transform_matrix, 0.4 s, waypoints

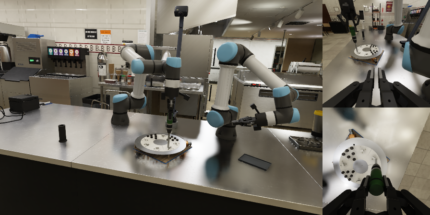R 492 65 243, 1 -1 -100, 98 22 1, 30. L 359 427 200, -9 -95 -29, -100 10 0, 8. Camera 1476 231 532, -95 -21 -25, -23 97 5
right matrix: -0.215 0.977 0.008 0.492 0.977 0.215 -0.007 0.065 -0.008 0.007 -1.000 0.243; gripper: 0.030
left matrix: -0.031 -0.995 -0.091 0.359 -0.286 0.096 -0.953 0.427 0.958 -0.004 -0.287 0.200; gripper: 0.008

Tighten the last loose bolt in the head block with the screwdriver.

right matrix: -0.215 0.976 0.008 0.473 0.976 0.216 -0.008 0.062 -0.010 0.006 -1.000 0.243; gripper: 0.000
left matrix: -0.031 -0.995 -0.090 0.359 -0.284 0.095 -0.954 0.427 0.958 -0.004 -0.286 0.200; gripper: 0.009
